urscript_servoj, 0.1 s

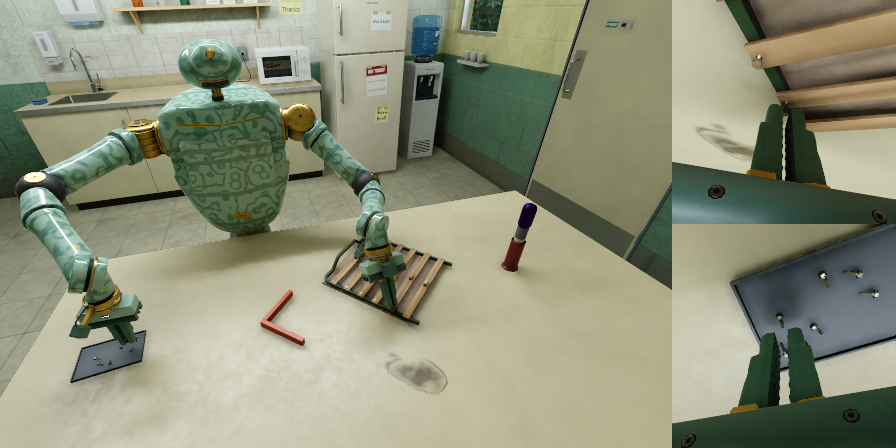R joints 97 42 -108 78 -112 82 13, 572 -294 39, 0 0 -100, 0 -100 0, 9. L joints 50 39 -33 83 60 -88 58, 644 370 43, 49 10 -87, -19 98 0, 5. Torso joints 258. Base. Camera 1193 99 692, -81 19 -55, 25 97 -3
servoj([1.6955, 0.7318, -1.8877, 1.3670, -1.9603, 1.4295, 0.2311]) # right
rq_move(235) # right
servoj([0.8653, 0.6873, -0.5802, 1.4449, 1.0524, -1.5404, 1.0158]) # left
rq_move(244) # left
set_torso([0.258])
set_base([0.000, 0.000, 0.0000])

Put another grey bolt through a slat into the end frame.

rq_move(233) # right
servoj([0.8603, 0.6878, -0.5808, 1.4473, 1.0486, -1.5357, 1.0165]) # left
set_base([0.000, 0.000, 0.0002])
